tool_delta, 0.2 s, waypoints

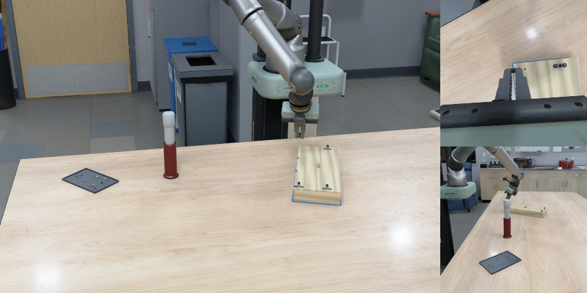R 255 679 1693, 8 90 42, 98 0 -19, 6. Base. Camera 771, 0 39 92, 100 0 0

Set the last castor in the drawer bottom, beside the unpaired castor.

R496511508501501498494 B500500500
